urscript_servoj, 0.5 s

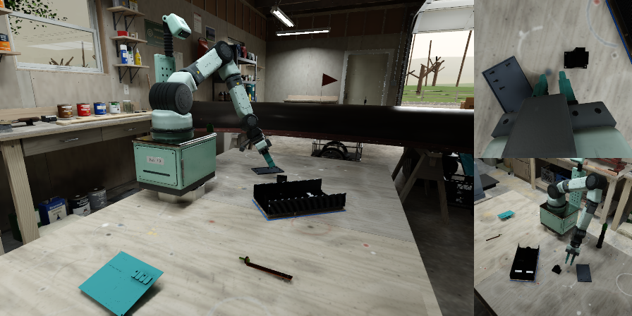R joints -89 56 -28 122 23 -11 27, 273 344 71, 50 12 -86, 39 -91 11, 25. Camera 613 -800 418, -40 88 -26, 91 42 1
servoj([-1.5531, 0.9772, -0.4865, 2.1303, 0.3966, -0.1863, 0.4776])
rq_move(186)

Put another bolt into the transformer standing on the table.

servoj([-1.1887, 0.9722, -0.1908, 1.6977, 0.1977, 0.4294, 0.2271])
rq_move(230)
